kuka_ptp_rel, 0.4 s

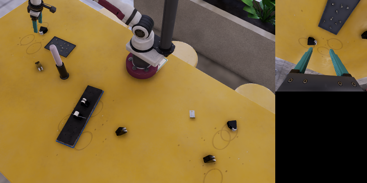R joints 72 55 62 -12 54 -27, 194 -561 862, 11 -25 -96, 87 49 -3, 60. Camera 673 495 1875, -41 -32 -85, -62 79 0

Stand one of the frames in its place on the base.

PTP_REL {A1 3.50, A2 6.25, A3 -3.46, A4 2.67, A5 -5.97, A6 5.24}
